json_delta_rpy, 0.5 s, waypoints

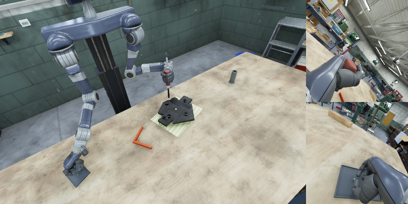R 451 -439 23, 22 -9 -97, 11 -99 12, 0, tips 18 36 106, 18 59 107, 7 43 74, -10 40 66, -21 39 59. L 337 226 302, 27 -96 9, -95 -28 -14, 0, tips 36 -64 102, 19 -35 72, 5 -34 72, -9 -29 68, -20 -28 67. Base. Camera 1006 -148 829, -67 30 -68, 50 86 -12

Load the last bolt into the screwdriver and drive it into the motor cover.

{"right": {"position": {"x": -1.0, "y": 1.3, "z": -0.9}, "rotation": {"roll": 3.5, "pitch": -3.5, "yaw": -37.6}, "thumb": {"thumb_x": 0.1, "thumb_y": 0.4, "thumb_z": 0.0}, "index": {"index_x": -0.3, "index_y": -0.7, "index_z": -0.2}, "middle": {"middle_x": -0.1, "middle_y": 0.3, "middle_z": -0.5}, "ring": {"ring_x": 0.1, "ring_y": 0.2, "ring_z": -0.6}, "little": {"little_x": 0.2, "little_y": 0.0, "little_z": 0.1}}, "left": {"position": {"x": -0.3, "y": -0.2, "z": 0.5}, "rotation": {"roll": 0.3, "pitch": 0.1, "yaw": 0.0}, "thumb": {"thumb_x": -2.8, "thumb_y": -9.7, "thumb_z": -5.8}, "index": {"index_x": 1.2, "index_y": -8.0, "index_z": -19.0}, "middle": {"middle_x": -0.8, "middle_y": -10.0, "middle_z": -18.0}, "ring": {"ring_x": -1.4, "ring_y": -13.0, "ring_z": -19.0}, "little": {"little_x": -2.0, "little_y": -11.0, "little_z": -19.0}}, "base": {"forward": 0.0, "left": -0.1, "turn_left": 0.0}}
